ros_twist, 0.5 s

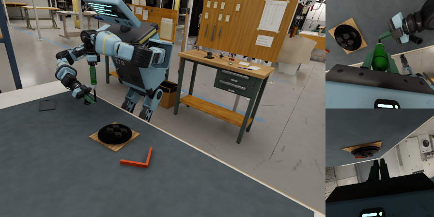R 442 74 874, -21 85 -48, -97 -24 1, 6. L 442 85 1053, -1 1 -100, -52 -86 0, 33. Base. Camera 1126 1044 1466, -74 -49 -47, -59 80 10

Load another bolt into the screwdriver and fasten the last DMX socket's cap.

right_twist: {linear: {x: 0.002, y: -0.012, z: 0.007}, angular: {x: 0.00, y: 0.00, z: 0.00}}
right_gripper: {position: 0.010}
left_twist: {linear: {x: 0.000, y: 0.000, z: 0.000}, angular: {x: 0.00, y: 0.00, z: 0.00}}
left_gripper: {position: 0.000}
cmd_vel: {linear: {x: 0.000, y: 0.000}, angular: {z: 0.000}}
